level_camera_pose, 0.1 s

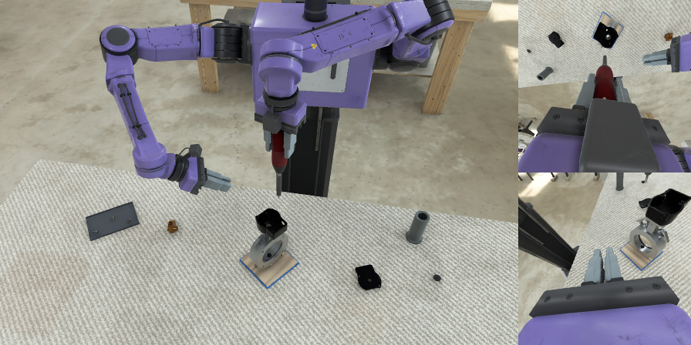R -112 808 746, 82 57 11, 15 -2 -99, 9. L 30 609 670, 0 100 1, -87 -1 50, 35. Camera 1008, -2 72 70, 100 3 0
R472702436582557511515498401009 L507652417500600501413499550035

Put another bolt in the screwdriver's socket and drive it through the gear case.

R454709439569572510516499401010 L502655414499600501405499532000
